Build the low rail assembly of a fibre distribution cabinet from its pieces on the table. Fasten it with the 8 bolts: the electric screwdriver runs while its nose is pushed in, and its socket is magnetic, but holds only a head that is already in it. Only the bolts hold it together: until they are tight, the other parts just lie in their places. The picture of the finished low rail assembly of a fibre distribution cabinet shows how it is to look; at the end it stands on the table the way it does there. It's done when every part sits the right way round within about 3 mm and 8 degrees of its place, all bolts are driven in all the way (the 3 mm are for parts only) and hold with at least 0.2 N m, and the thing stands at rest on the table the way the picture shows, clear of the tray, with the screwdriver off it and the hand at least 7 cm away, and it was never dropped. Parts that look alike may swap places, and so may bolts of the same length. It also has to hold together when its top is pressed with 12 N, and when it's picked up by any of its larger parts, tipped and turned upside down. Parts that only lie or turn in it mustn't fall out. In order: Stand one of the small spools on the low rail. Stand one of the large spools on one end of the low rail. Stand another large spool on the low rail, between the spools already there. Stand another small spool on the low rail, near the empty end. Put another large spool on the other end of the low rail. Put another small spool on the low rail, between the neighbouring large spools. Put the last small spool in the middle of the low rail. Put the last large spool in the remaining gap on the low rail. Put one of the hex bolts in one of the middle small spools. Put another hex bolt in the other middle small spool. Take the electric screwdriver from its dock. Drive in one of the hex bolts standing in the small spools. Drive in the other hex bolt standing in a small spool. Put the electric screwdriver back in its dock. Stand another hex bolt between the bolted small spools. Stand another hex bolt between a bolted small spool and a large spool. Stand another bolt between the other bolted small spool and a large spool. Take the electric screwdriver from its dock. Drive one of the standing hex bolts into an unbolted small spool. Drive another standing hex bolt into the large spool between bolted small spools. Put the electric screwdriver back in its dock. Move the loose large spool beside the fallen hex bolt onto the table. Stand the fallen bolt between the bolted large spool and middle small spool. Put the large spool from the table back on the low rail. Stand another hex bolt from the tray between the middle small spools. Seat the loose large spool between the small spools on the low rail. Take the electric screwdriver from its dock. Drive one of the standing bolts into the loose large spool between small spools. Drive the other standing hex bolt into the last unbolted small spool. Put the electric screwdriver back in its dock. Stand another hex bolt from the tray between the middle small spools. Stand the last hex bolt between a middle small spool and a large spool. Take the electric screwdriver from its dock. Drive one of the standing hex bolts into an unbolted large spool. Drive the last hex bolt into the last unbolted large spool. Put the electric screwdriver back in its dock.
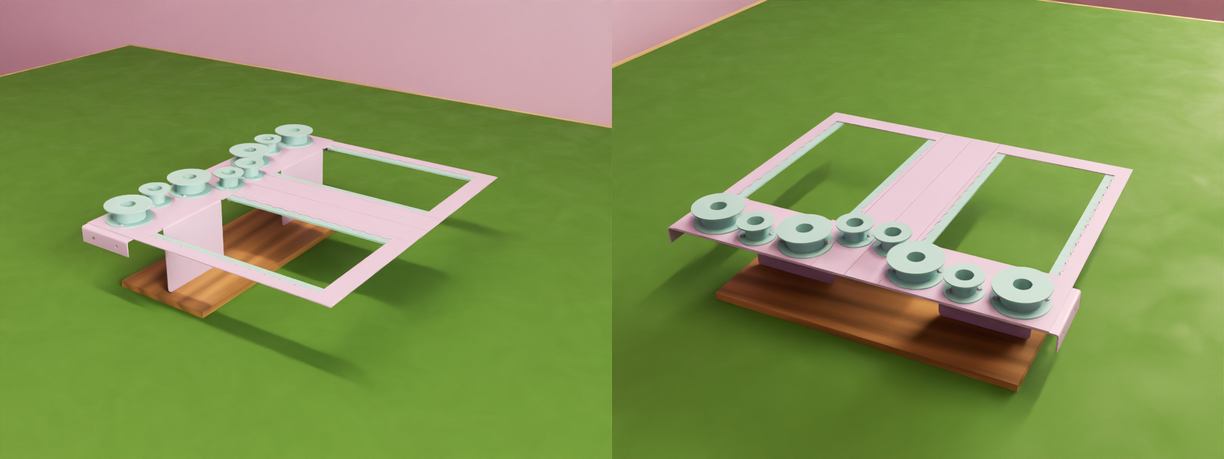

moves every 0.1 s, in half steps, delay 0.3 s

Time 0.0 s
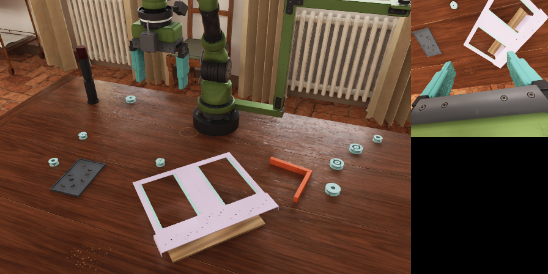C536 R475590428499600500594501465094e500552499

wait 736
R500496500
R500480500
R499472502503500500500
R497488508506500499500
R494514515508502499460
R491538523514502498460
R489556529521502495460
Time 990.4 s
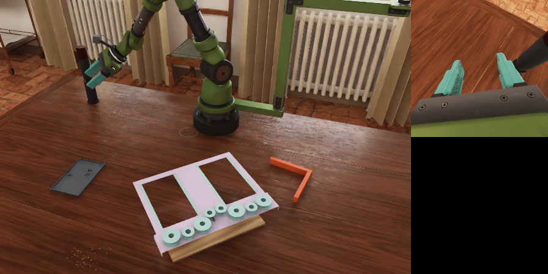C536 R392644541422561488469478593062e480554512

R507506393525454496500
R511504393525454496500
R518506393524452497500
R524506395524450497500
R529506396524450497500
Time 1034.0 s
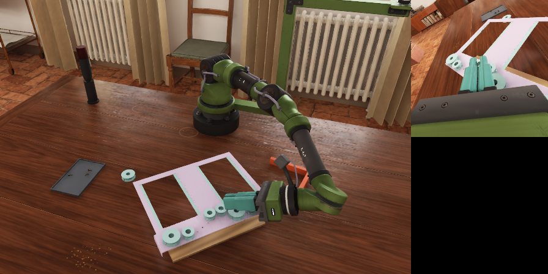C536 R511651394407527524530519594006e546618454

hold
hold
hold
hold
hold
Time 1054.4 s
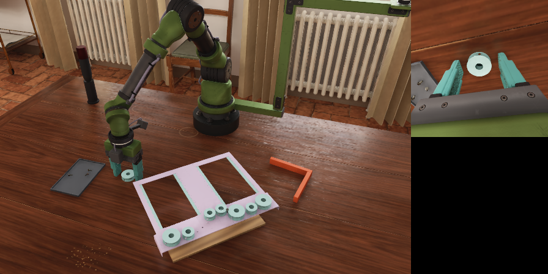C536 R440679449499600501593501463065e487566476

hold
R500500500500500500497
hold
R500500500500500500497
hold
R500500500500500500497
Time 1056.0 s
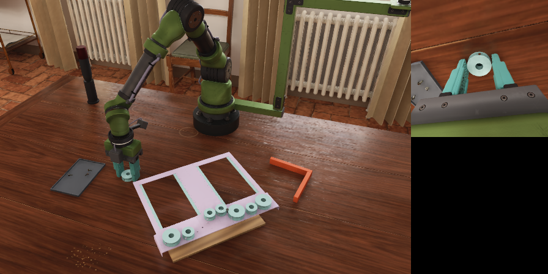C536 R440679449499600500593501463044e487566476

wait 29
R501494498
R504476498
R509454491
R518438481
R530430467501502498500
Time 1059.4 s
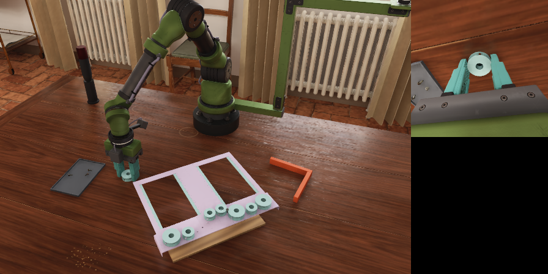C536 R440679448499600500593501463040e488566477

R538434456
R544444448500502500500
R547458443500502500500
R552474439500502500500
R559486436500504500500
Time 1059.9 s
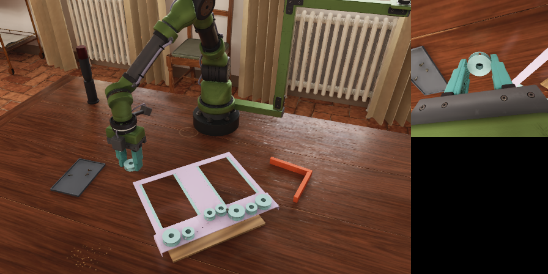C536 R447662441499600501592501462040e495560482

R564492433
R568496428500502500500
R570498424500502500500e532522464
R571502423500502500500
R570502424500502500500
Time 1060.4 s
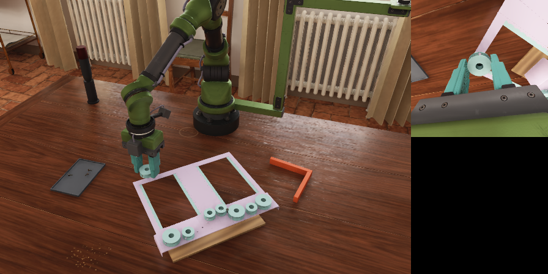C536 R462655424499600501591501459040e503561479

R567498425498504499500
R567494425
R566492426499502502500
R560496432499502502500
R548508446
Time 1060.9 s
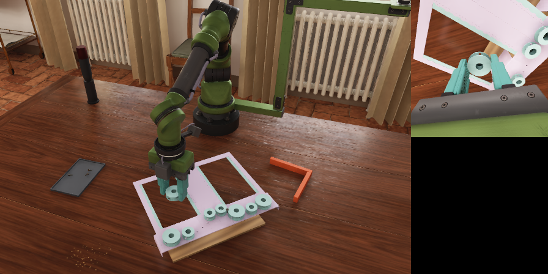C536 R481655403499600501590501457040e511569469

R534518462
R519522479498502499500
R506520492
hold
R500502500
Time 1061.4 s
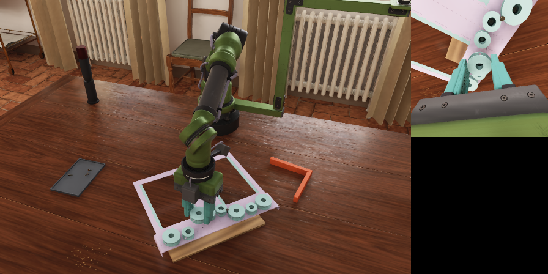C536 R496656387498600501590502456040e515580460

hold
hold
hold
hold
hold
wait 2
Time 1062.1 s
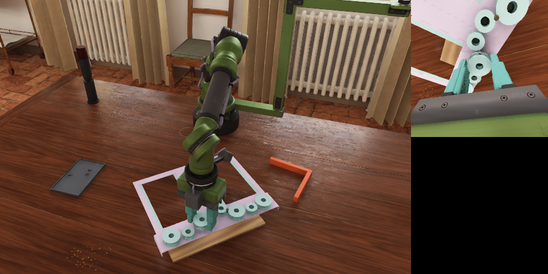C536 R497659386499600500589501455040e515581459

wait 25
R500502500
R500504500
R501506498
R501506498
R501508498
R500508500
R499508502
R499508502
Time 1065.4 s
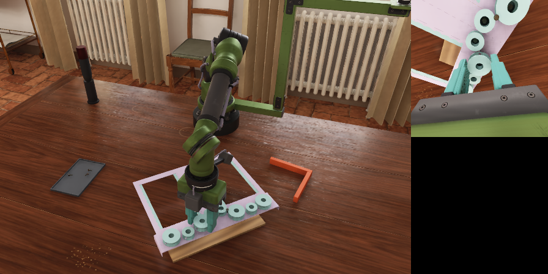C536 R497660385499600500589501455040e515581458

R500506500
R500504500
hold
R499502502
hold
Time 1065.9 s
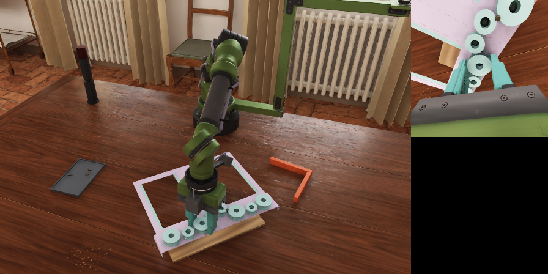C536 R497662386499600500589501455040e515582458

hold
hold
hold
hold
hold
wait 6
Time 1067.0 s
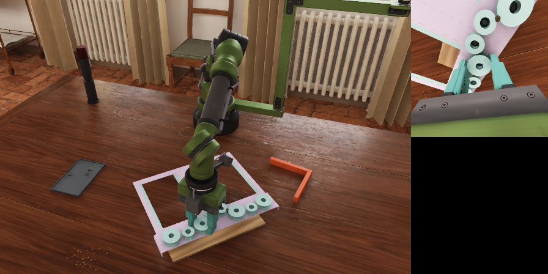C536 R497662386499600500589501455040e515582458

hold
hold
hold
hold
hold
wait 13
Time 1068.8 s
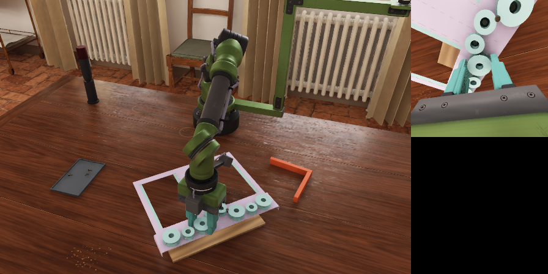C536 R497662386499600500589501455040e515582458

hold
hold
hold
hold
hold
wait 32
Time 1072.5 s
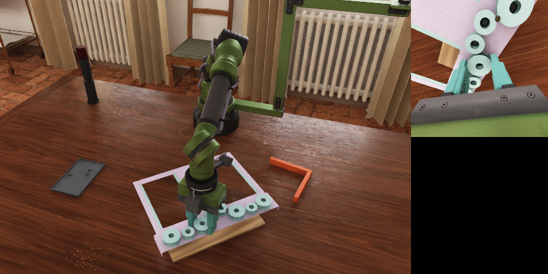C536 R497662386499600500589501455040e515582458

hold
hold
R499502502502500501505
hold
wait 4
R500494500
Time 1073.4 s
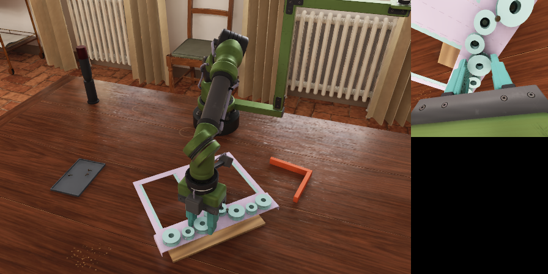C536 R497662386498600500589502455045e515582458

R499480502500498500500
R491466506
R476468520500496500500
R460478536501492498497
R441488549501490498500
R426494561500490500500e478462531
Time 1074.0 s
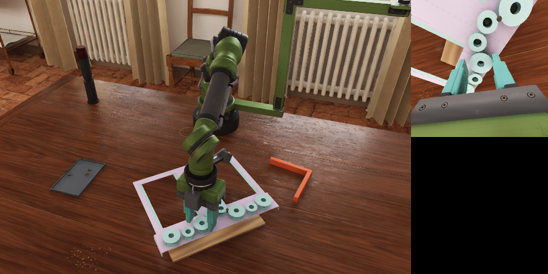C536 R496658387498600500590502456045e515580459

R419498568500488500500
R418500569500488500497
R418502569500488500500
R420502569500488500497
R421502567502488501500
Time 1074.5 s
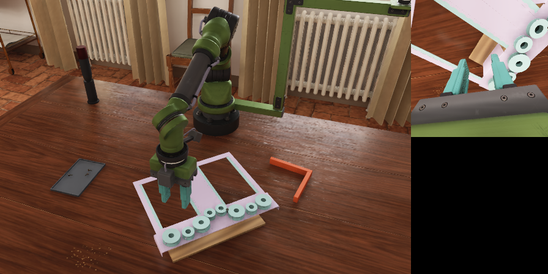C536 R479655401499600500593501464042e509570467

R421500567502488501497
R420498569500488500500
R419496570501488498497
R419496568500488500500
R418500565500490500497
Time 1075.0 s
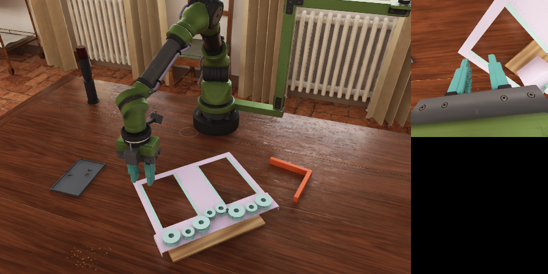C536 R457655420499600500597501475033e499564476

R417502564502490501500
R418508562502488501500e462508505
R420520562500488500500
R423536561500488500500
R432552555500488500500
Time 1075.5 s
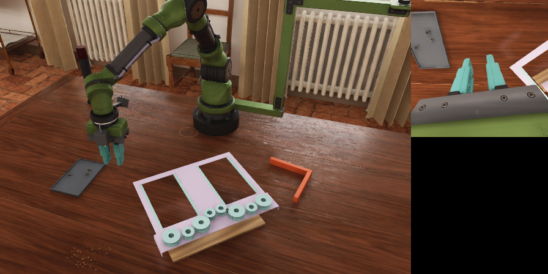C536 R436655437500600500599500485027e488562482

R446560545500490500503
R461560531499492502500
R473552521499494502500
R486538510500496500500
R494524501502498501497
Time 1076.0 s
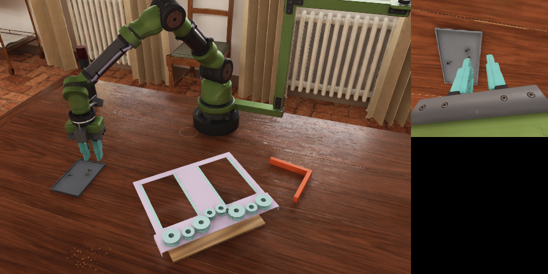C536 R414666454500600501600500498027e474568482

R500512500
hold
R500500500
hold
hold
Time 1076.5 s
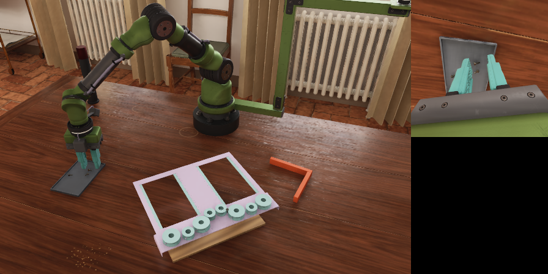C536 R411676457500600501600500501028e469573480

hold
R500500500500500500503
hold
hold
hold
R500500500500500500503
R500500500500500500497
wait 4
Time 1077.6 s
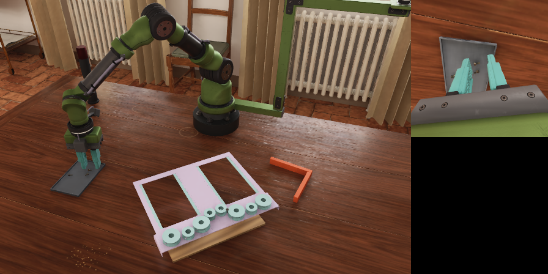C536 R411676457500600501600500501030e469573480

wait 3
R500500500500500500503
hold
hold
R500500500500500500497
R498500499500500500497
R497500500
R496502499500498500497
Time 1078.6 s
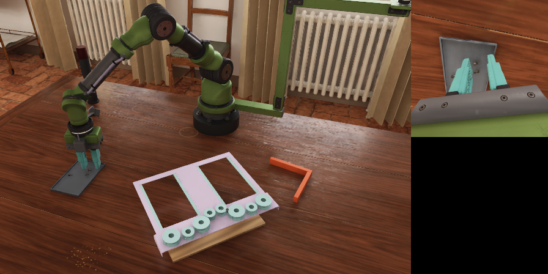C536 R411676457500600501600500501030e469573480

R494504498
R494506498500498500497
R496506499500498500497
R497506500500500500497
R498508499
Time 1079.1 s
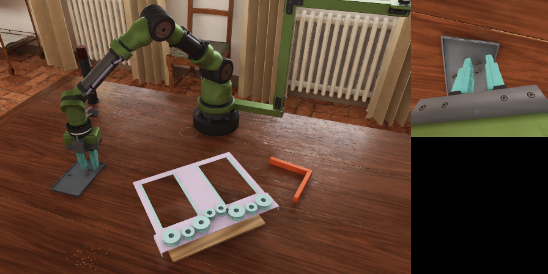C536 R410676457500600501600500502024e469573480

R500508500500500500497
R500508500
hold
R500504500498500499497
hold
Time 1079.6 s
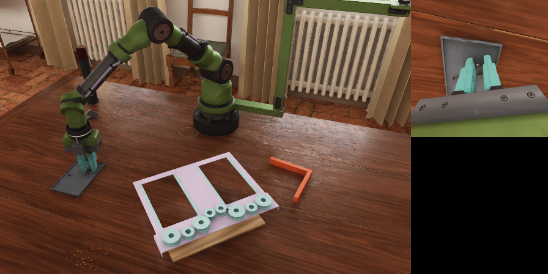C536 R409678457500600501600500502018e467575480

hold
hold
hold
hold
hold
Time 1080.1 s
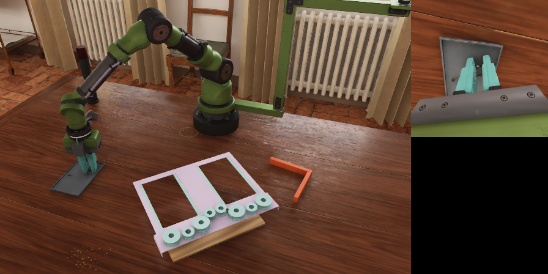C536 R409679457500600500600500502016e467575480

hold
hold
hold
hold
hold
hold
hold
hold
R500500500500500500497
hold
hold
hold
R500500500500500500497
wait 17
R502498501
R502488504
R502482504
R503494507500502500500
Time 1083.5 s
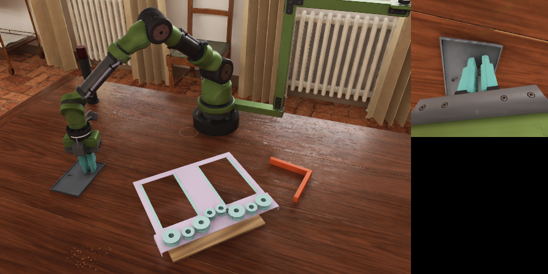C536 R409679457500600500600500502012e467575480

R503506509
R503512507
R502512501500500500505
hold
hold
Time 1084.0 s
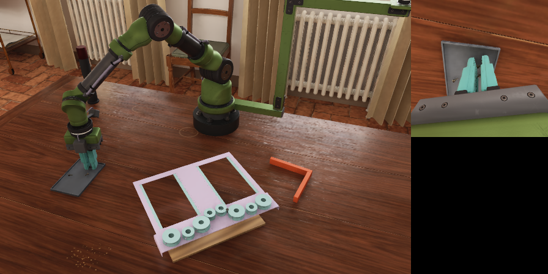C536 R410678458500600500600500501012e468573481

hold
hold
hold
hold
hold
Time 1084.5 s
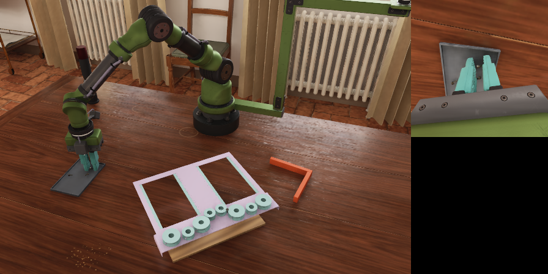C536 R410679458500600500600500502017e467574481

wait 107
R500498500500496500503
R500490500500486500500
R500486500500472500500
R497490500500458500500e498496506
R494496501500446500500
R494498501500440497500
R494498501500440497500
R494498501498440499500
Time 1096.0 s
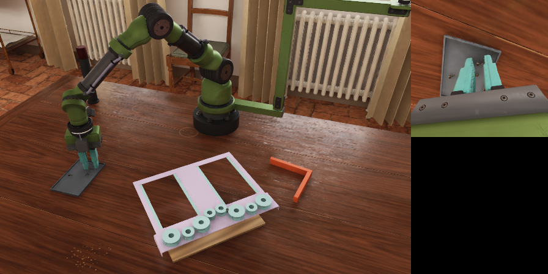C536 R410677458500600500599500517020e467573482

R494498501498438499500
R493498500498438499500
R493498500498440499500
R493498500498440499500
R494500501498440499500
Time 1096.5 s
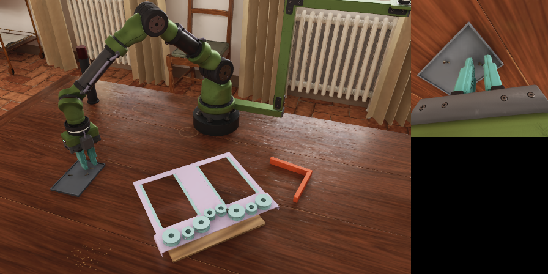C536 R408676459502600500569499572020e463573487

R496500502498442499500
R496498502498450499500
R494498501498462499500
R497500500500476500500
hold
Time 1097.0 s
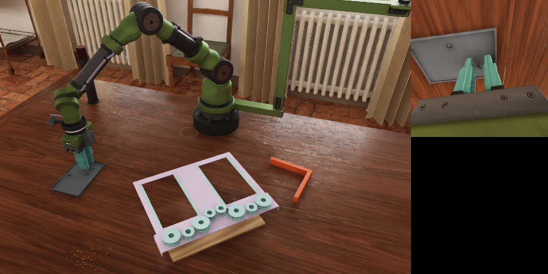C536 R407676459503600500518499598020e459574491

R500500500
hold
hold
hold
hold
hold
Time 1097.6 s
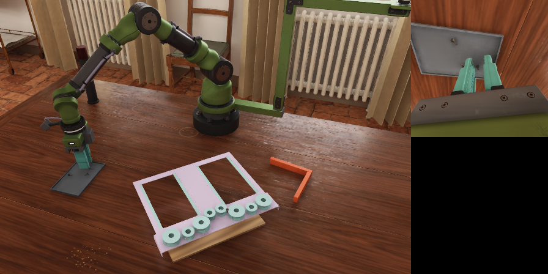C536 R406676459503600501499499600020e458574492

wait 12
R500500500500500500497
R500500497
R501502496e495502507
R501504496500500500497
R498504496
R499504494499502502497
R501506496
R500506497
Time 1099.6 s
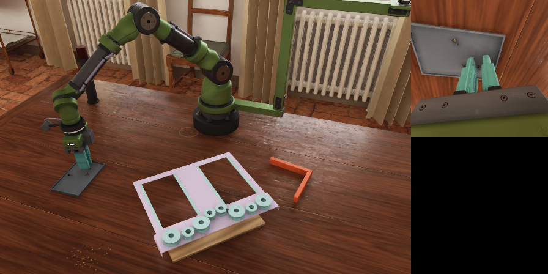C536 R406676458503600501499499600015e457574493

R500508500
R500508500
R500506500
R500504500498500499503
hold
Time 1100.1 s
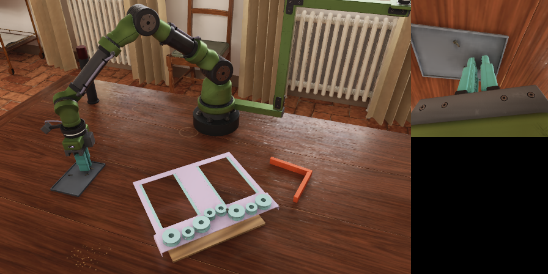C536 R406678457503600500500500600012e457575492

R500502500
hold
R500500500500500500503
R500500500500500500497
hold
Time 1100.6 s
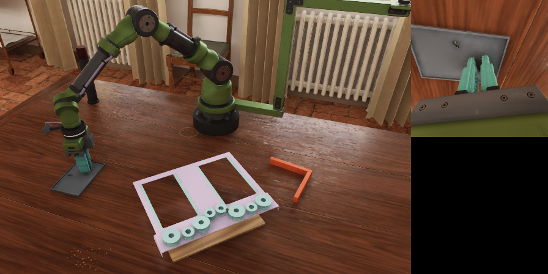C536 R406679457503600499500501600015e456576493

hold
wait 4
R500498500502500501503
hold
R500500500
hold
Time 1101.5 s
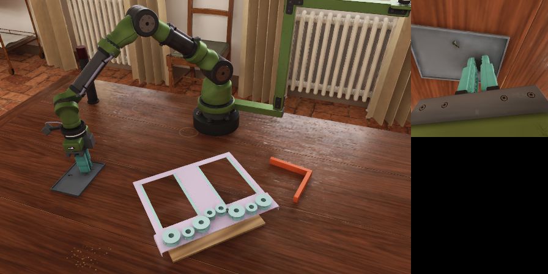C536 R406679457503600499500501600012e456576493

R500500500498500499503
R500500500498500499497
hold
hold
hold
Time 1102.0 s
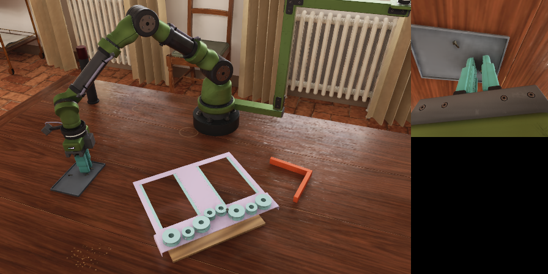C536 R406679457503600500500500600015e457576492

R500500500500500500497
hold
R500500500500500500497
hold
hold
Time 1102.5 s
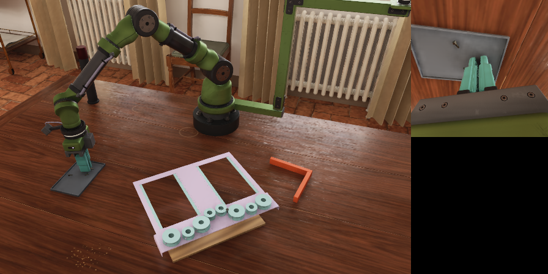C536 R406679457503600499500501600007e456576493

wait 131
R500490500502500501500
R503470500502498504500
R509450494503492509500
R520432485503488517500
R530420477503486524500
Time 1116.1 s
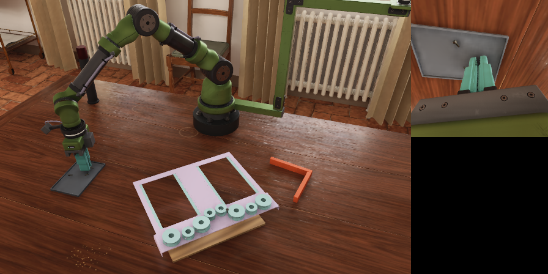C536 R406677457503600500500500600006e457575493

R538418473503484527500
R547424467502482526500
R557436464500484524500
R565450460500484524500
R573466455497484525500
